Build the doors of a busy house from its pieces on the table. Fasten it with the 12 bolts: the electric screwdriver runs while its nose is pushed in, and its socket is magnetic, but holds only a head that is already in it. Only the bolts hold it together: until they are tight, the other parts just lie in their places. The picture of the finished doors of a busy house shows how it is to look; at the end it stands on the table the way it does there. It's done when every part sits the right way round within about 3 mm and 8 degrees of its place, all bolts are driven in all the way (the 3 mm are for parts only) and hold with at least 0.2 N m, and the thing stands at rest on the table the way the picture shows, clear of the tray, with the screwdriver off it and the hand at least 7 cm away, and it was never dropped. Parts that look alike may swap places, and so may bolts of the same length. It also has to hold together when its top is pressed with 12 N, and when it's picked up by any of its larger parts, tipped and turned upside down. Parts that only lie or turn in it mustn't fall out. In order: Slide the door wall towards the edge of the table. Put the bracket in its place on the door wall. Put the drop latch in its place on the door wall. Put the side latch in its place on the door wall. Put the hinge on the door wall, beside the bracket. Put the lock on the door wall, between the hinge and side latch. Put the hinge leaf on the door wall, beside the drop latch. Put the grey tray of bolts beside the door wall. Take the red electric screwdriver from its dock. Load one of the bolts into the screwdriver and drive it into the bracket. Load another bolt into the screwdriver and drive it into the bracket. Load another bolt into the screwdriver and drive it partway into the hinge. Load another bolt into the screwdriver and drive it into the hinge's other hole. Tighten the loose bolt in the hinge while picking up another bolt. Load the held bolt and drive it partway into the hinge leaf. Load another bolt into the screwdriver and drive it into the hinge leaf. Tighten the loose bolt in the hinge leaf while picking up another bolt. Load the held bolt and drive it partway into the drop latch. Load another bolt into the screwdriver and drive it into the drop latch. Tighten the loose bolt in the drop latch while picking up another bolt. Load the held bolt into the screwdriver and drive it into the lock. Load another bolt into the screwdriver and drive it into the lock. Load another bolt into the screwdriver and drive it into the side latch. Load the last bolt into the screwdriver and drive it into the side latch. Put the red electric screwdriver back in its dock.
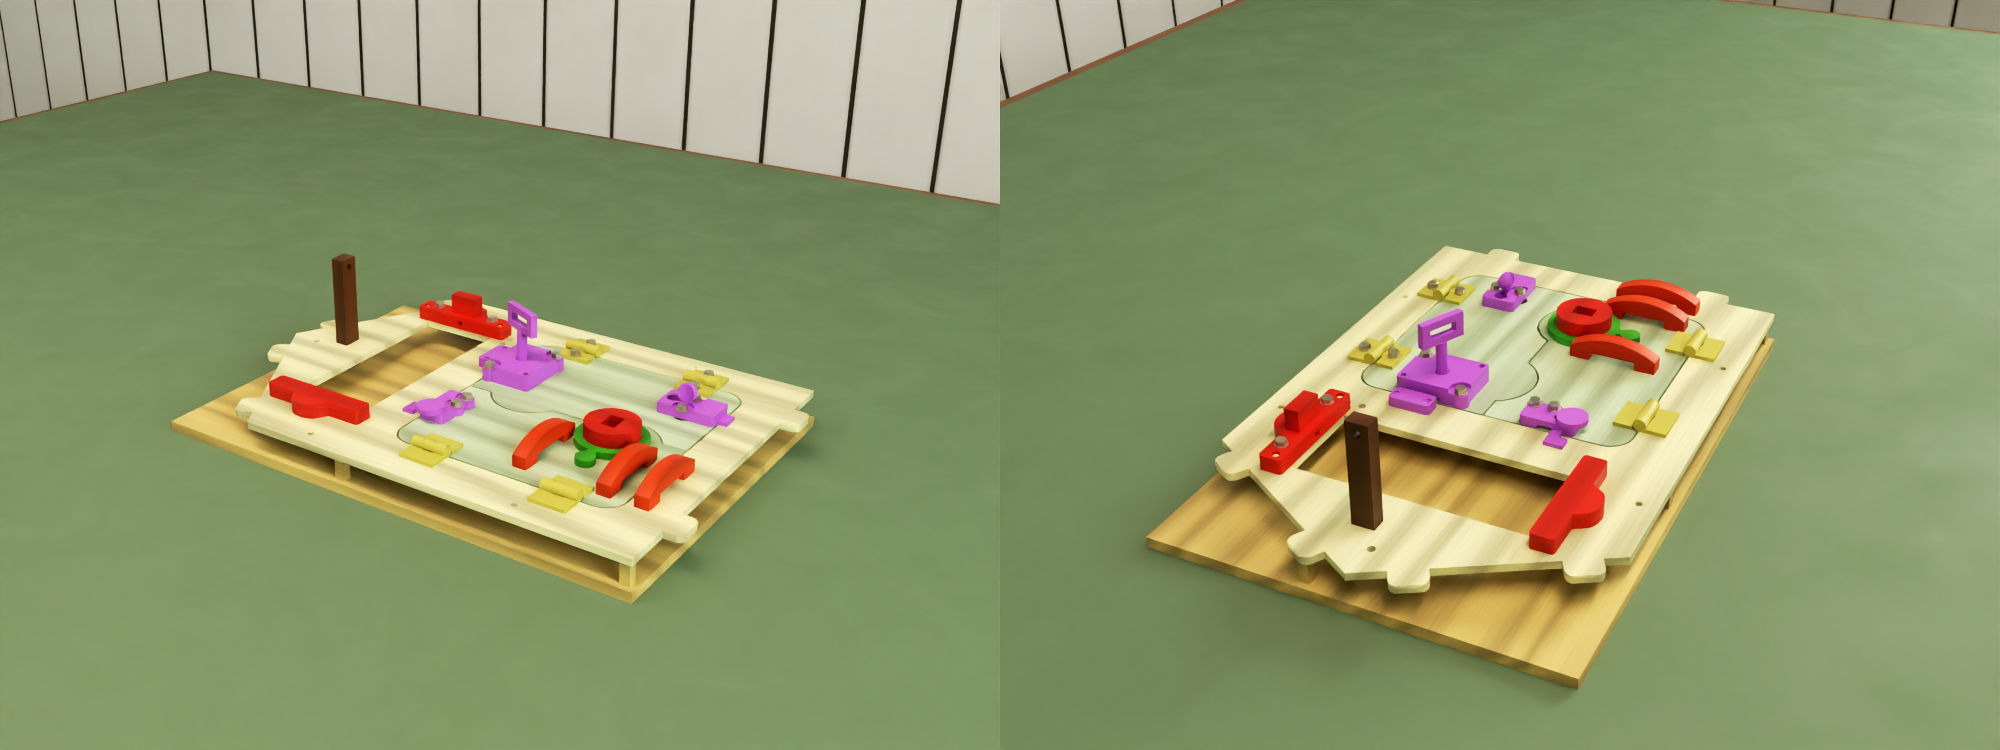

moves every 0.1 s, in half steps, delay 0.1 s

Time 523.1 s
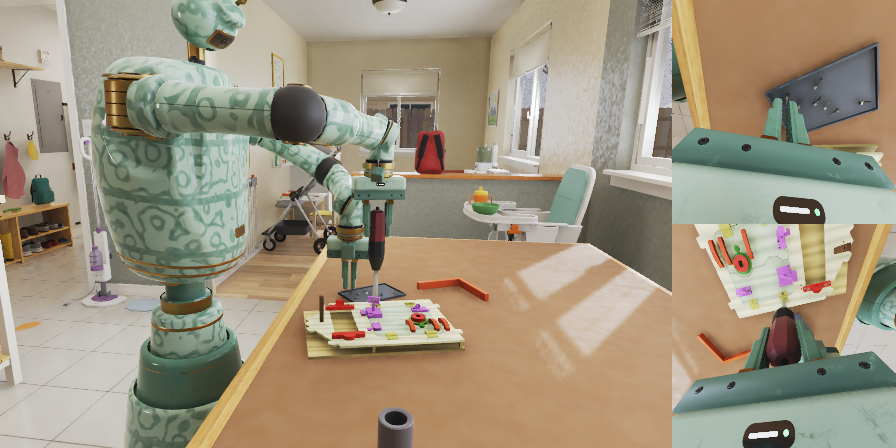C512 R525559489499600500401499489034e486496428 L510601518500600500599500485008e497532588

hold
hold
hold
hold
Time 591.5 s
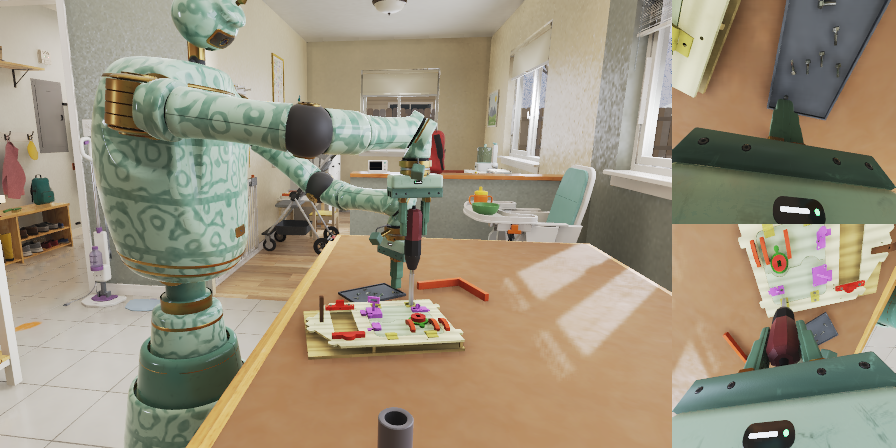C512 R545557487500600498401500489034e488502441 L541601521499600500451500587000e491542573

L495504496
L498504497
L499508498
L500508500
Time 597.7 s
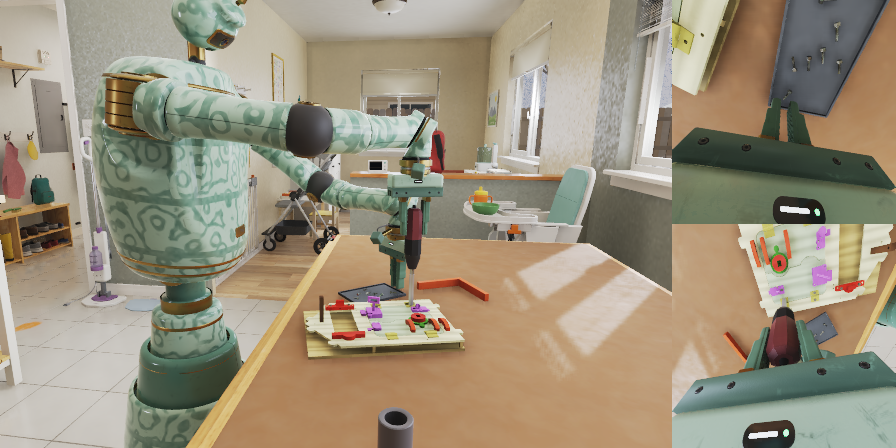C512 R545557487500600498401500489034e488502441 L542601522500600500451500587011e491542573

L496508498500504500500
L496510498500504500500
L496510498500504500500
L497510499
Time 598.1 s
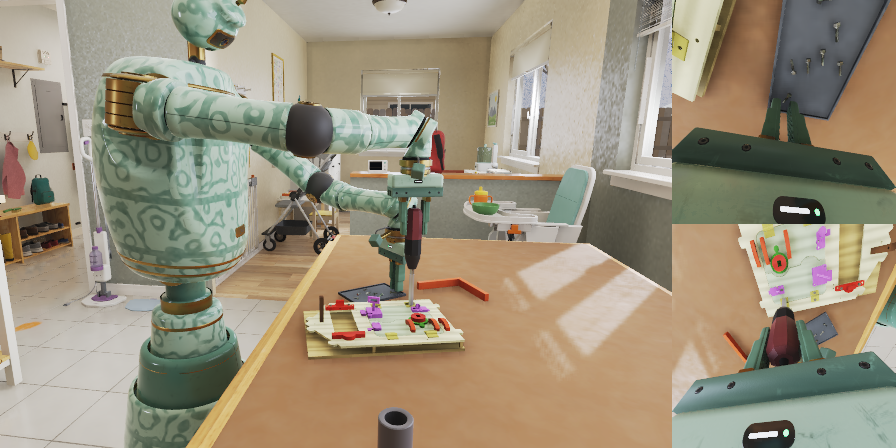C512 R545557487500600498401500489034e488502441 L541603521499600500454500589011e490542573

L498508501
L498508501
L500508500
L500506500
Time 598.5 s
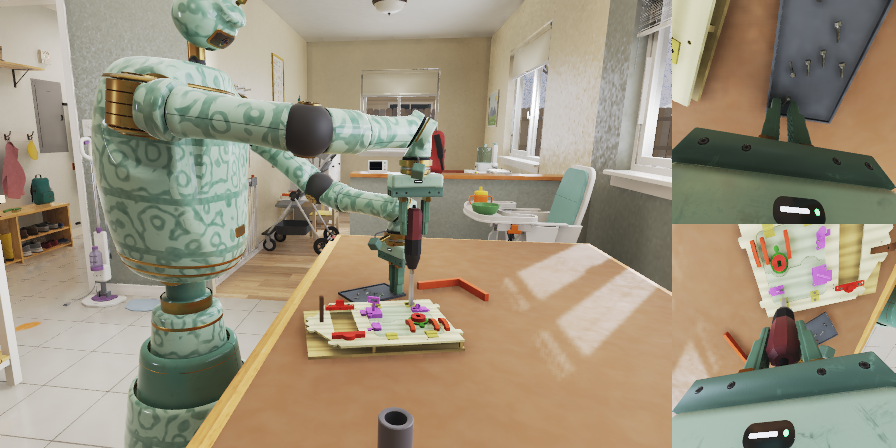C512 R545557487500600498401500489034e488502441 L541605522499600500455500589011e490543572

R500496500 L500500500500500500489
hold
hold
hold
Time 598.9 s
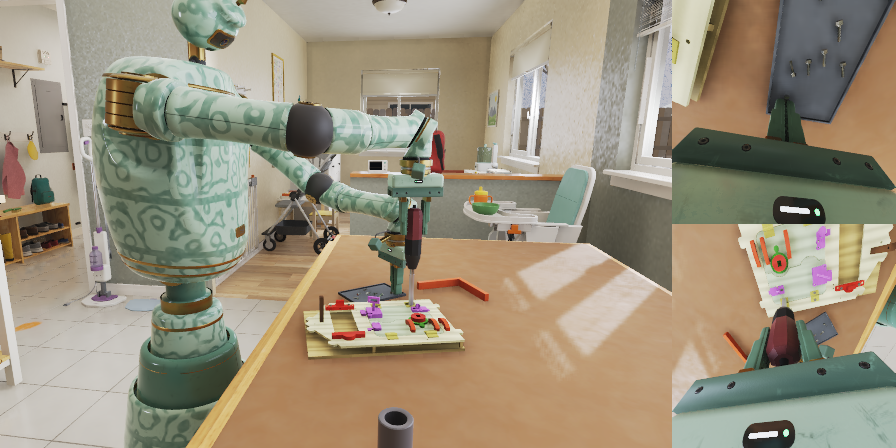C512 R545557487500600498401499489034e489502441 L541605522499600500455500589002e490543572

hold
hold
hold
hold
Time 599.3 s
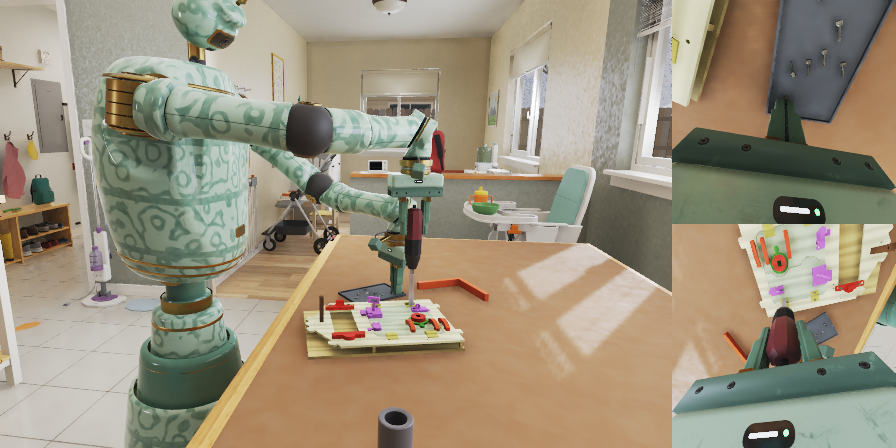C512 R545557487500600498401499489034e489502441 L541605522499600500455500589002e490543572

hold
hold
hold
L497496499
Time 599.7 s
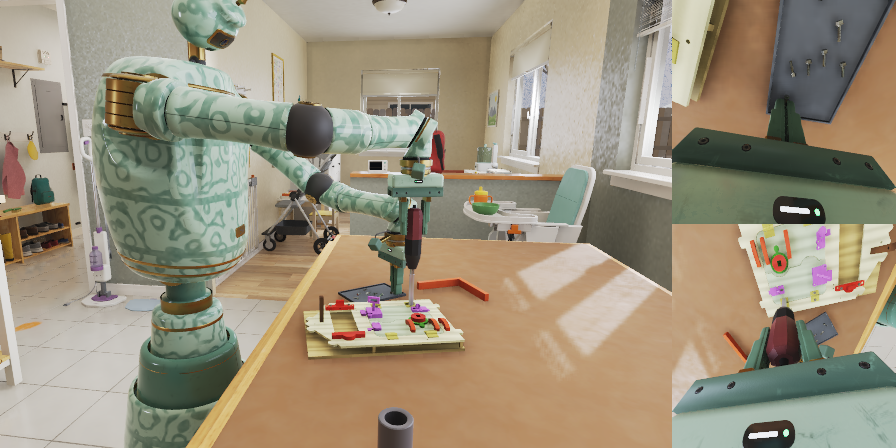C512 R545557487500600498401499489034e489502441 L541605522499600500455500589002e490543572

L499492498
L500478500
L501464502
L499462503
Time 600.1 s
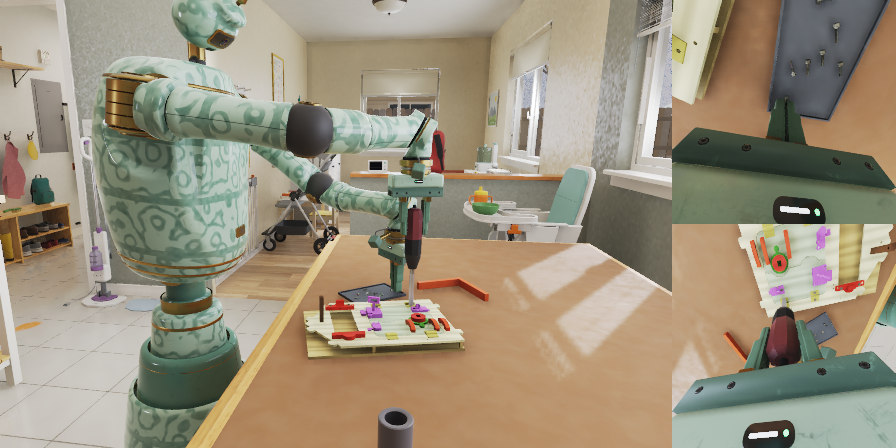C512 R545557487500600498401499489034e489502441 L541601521500600500455500589002e491542573

L498470501
L497484499
L500494500
hold
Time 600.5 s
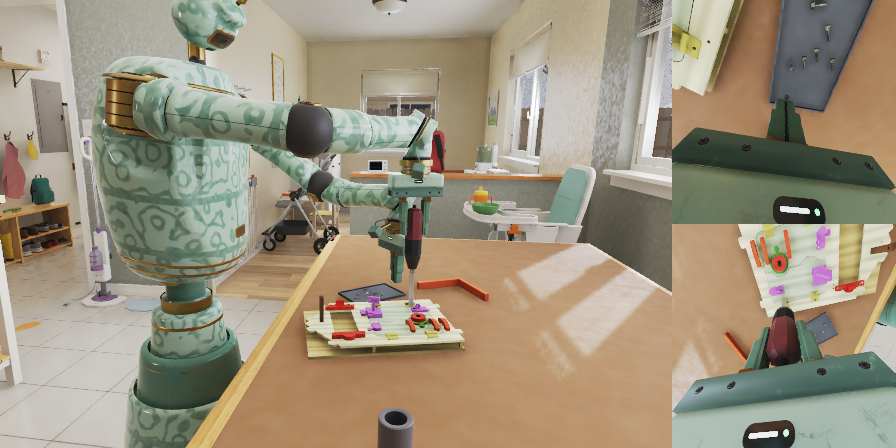C512 R545557487500600498401499489034e488502441 L541597522499600500455500589002e491542574

hold
L497498499
hold
hold
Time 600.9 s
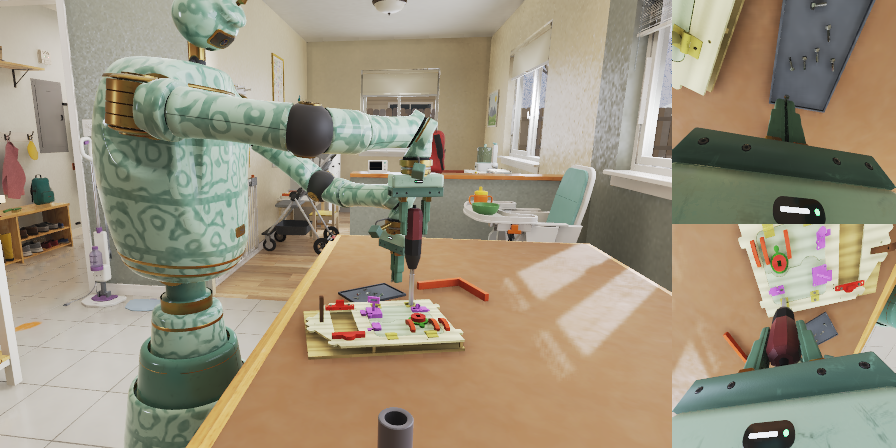C512 R545557487500600498401499489034e489502441 L541597521499600500455500589002e491541574

hold
hold
hold
hold
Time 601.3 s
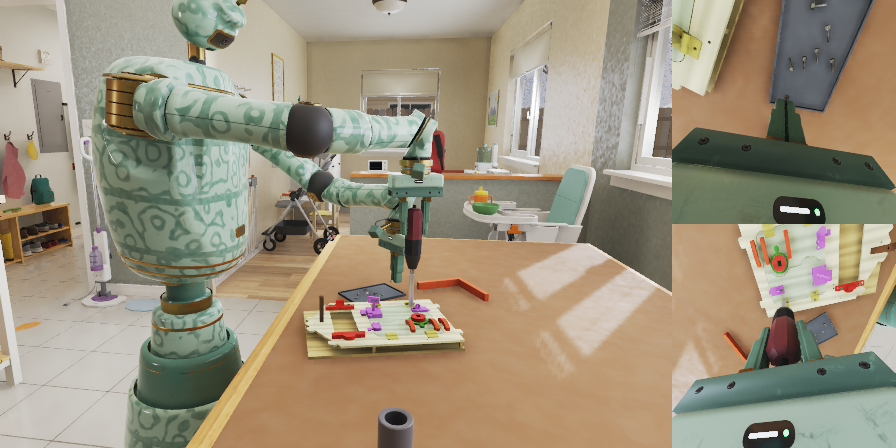C512 R545557487500600498401499489034e489502441 L541597521499600500455500589002e491541574

hold
hold
hold
hold
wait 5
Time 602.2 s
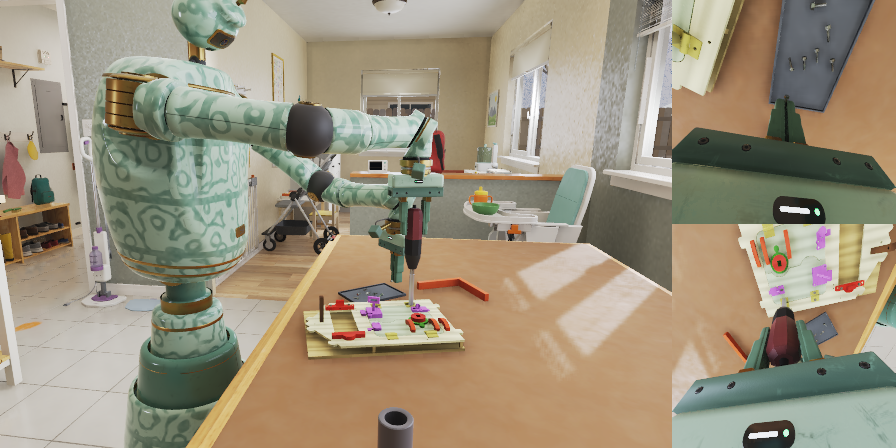C512 R545557487500600498401499489034e489502441 L541597521499600500455500589002e491541574

hold
hold
hold
hold
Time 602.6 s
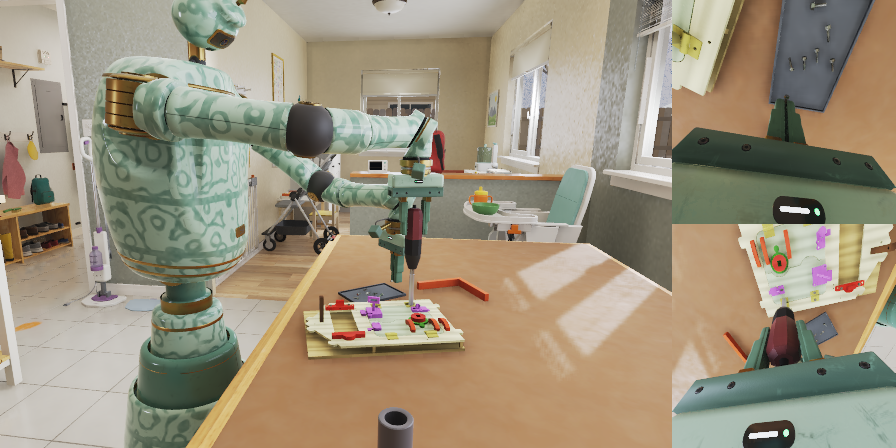C512 R545557487500600498401499489034e489502441 L541597521499600500455500589002e491541574

hold
hold
hold
hold
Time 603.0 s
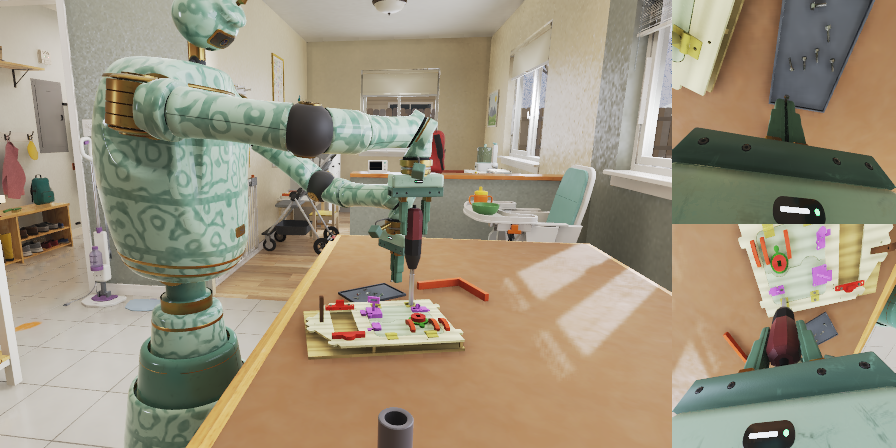C512 R545557487500600498401499489034e489502441 L541597521499600500455500589002e491541574

hold
hold
hold
hold
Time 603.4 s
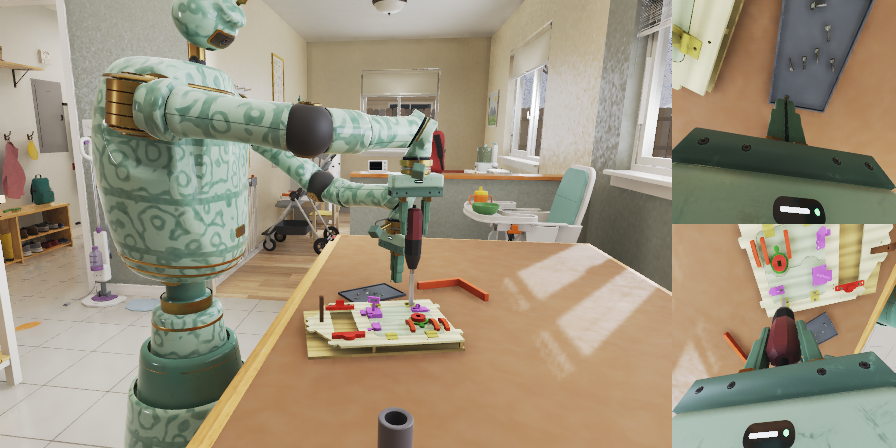C512 R545557487500600498401499489034e489502441 L541597521499600500455500589002e491541574

hold
hold
hold
hold
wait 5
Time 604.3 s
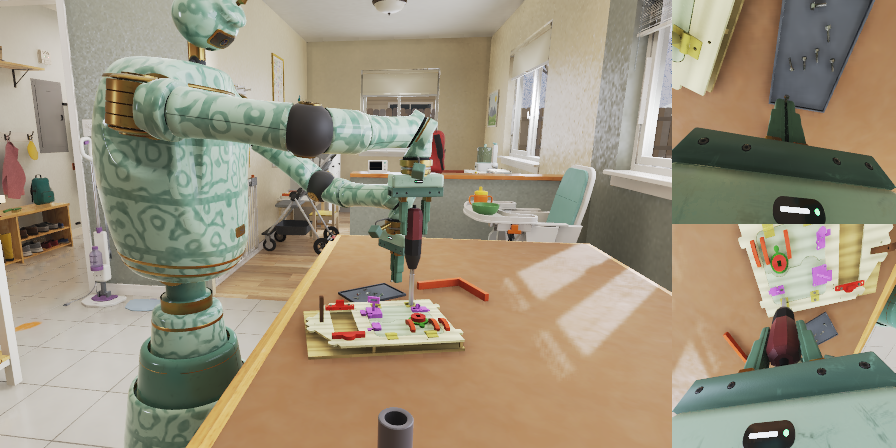C512 R545557487500600498401499489034e489502441 L541597521499600500455500589002e491541574

hold
hold
hold
hold
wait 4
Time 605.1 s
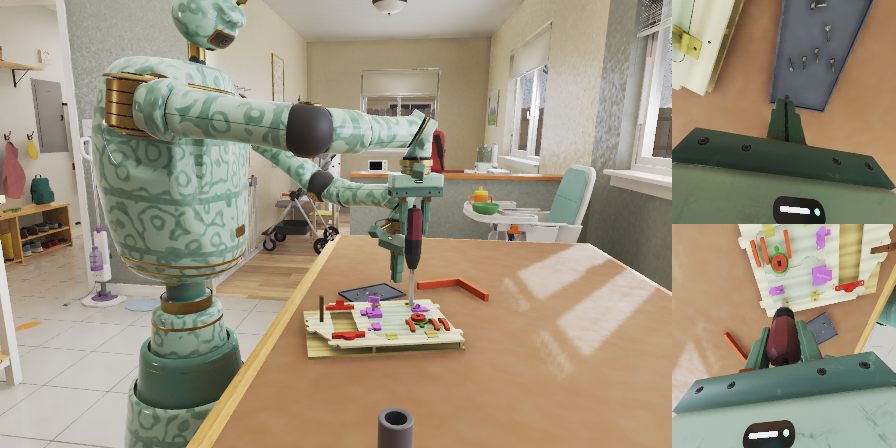C512 R545557487500600498401499489034e489502441 L541597521499600500455500589002e491541574

hold
hold
hold
hold
hold
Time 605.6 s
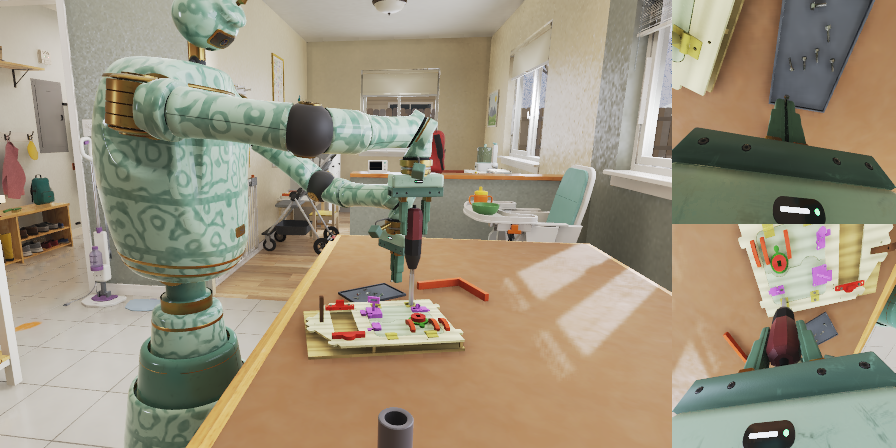C512 R545557487500600498401499489034e489502441 L541597521499600500455500589002e491541574

hold
hold
hold
hold
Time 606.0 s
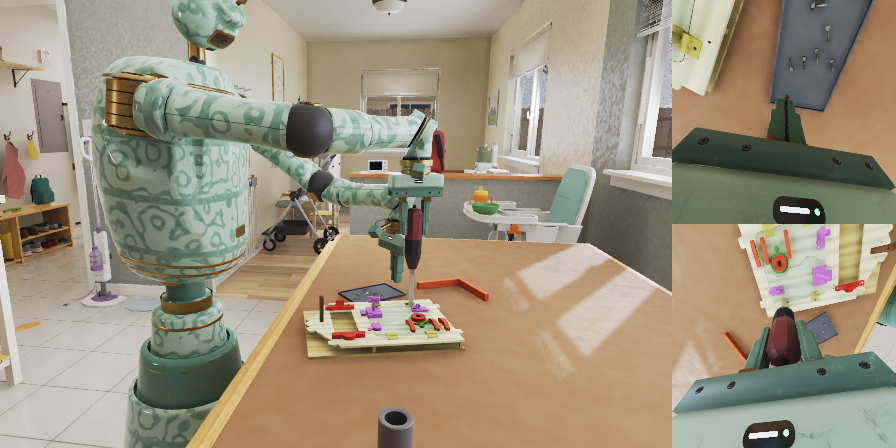C512 R545557487500600498401499489034e489502441 L541597521499600500455500589002e491541574

hold
hold
hold
hold
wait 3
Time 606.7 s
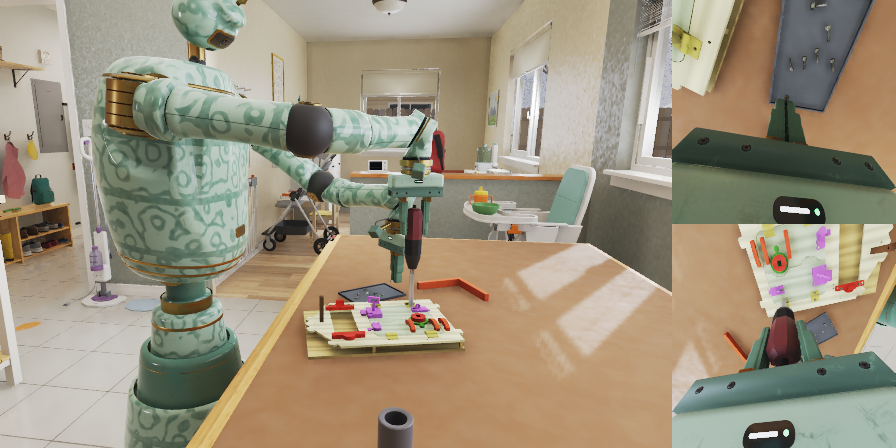C512 R545557487500600498401499489034e489502441 L541597521499600500455500589002e491541574

hold
hold
hold
hold
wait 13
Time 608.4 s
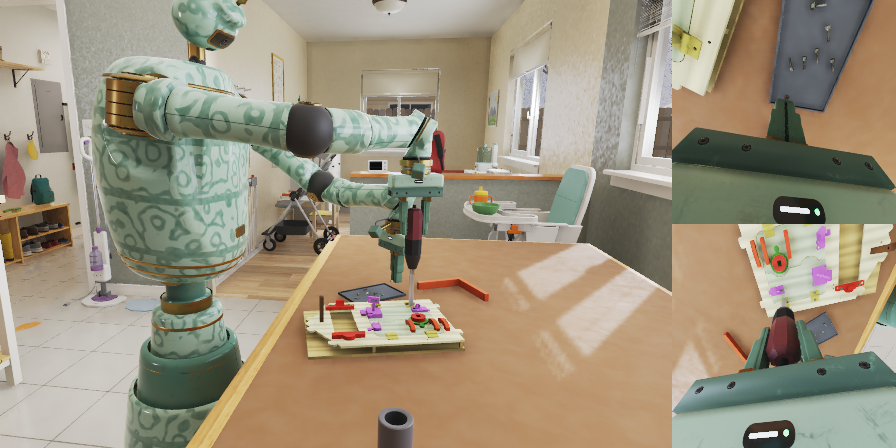C512 R545557487500600498401499489034e489502441 L541597521499600500455500589002e491541574

hold
hold
hold
hold
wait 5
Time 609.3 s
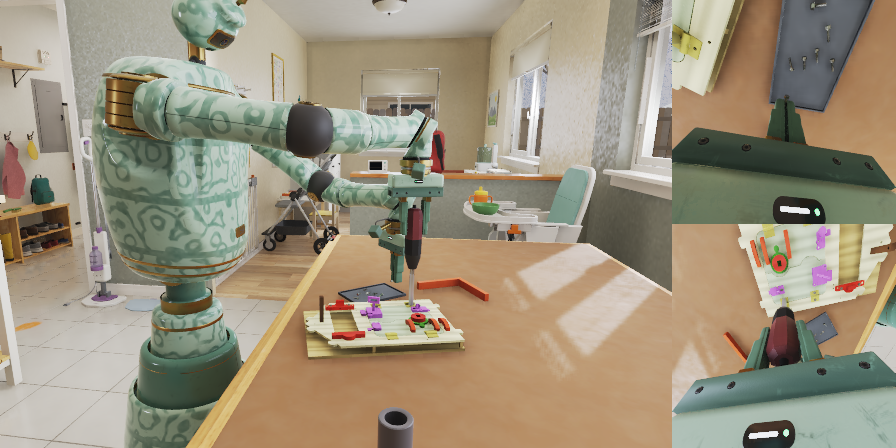C512 R545557487500600498401499489034e489502441 L541597521499600500455500589002e491541574

hold
hold
hold
hold
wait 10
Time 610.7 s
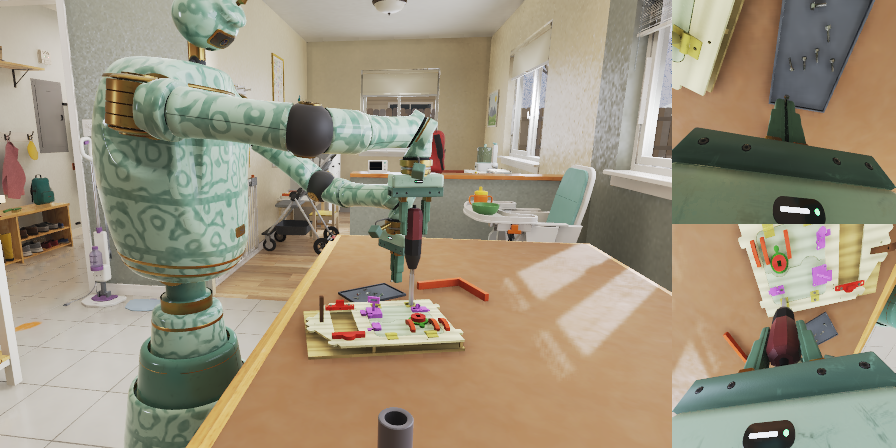C512 R545557487500600498401499489034e489502441 L541597521499600500455500589002e491541574

hold
hold
hold
hold
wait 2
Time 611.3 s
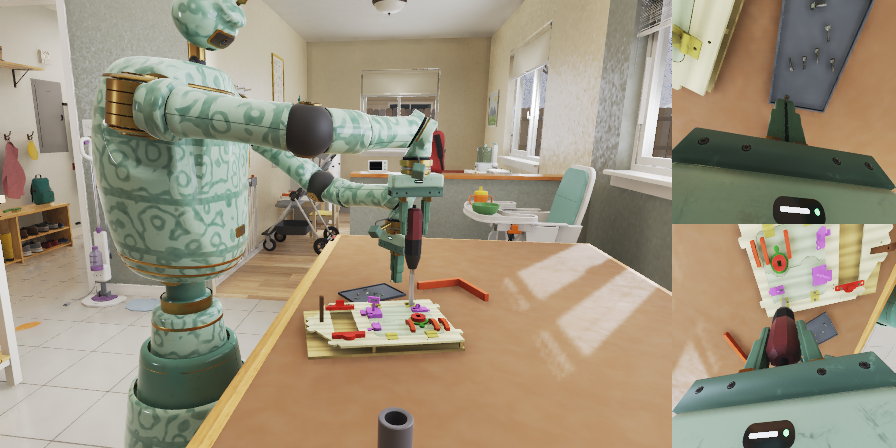C512 R545557487500600498401499489034e489502441 L541597521499600500455500589002e491541574

hold
hold
hold
hold
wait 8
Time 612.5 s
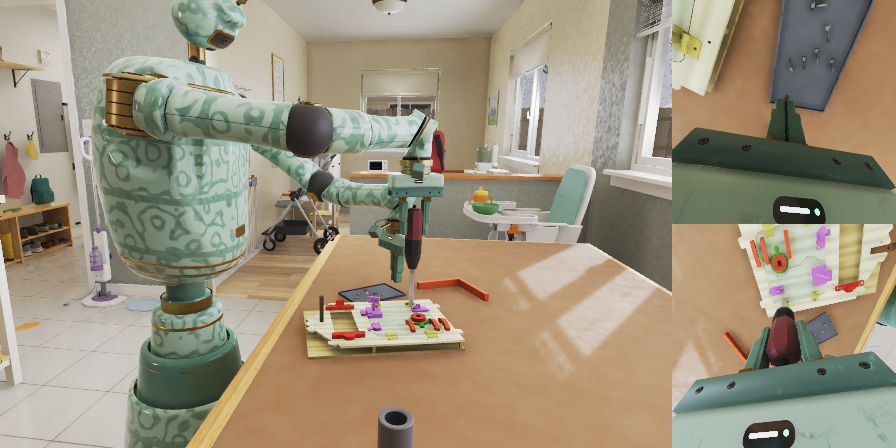C512 R545557487500600498401499489034e489502441 L541597521499600500455500589002e491541574

hold
hold
hold
hold
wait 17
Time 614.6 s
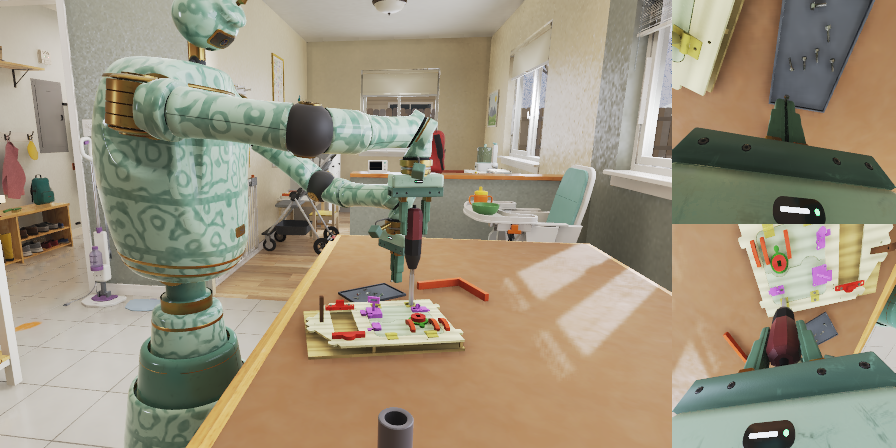C512 R545557487500600498401499489034e489502441 L541597521499600500455500589002e491541574

hold
hold
hold
hold
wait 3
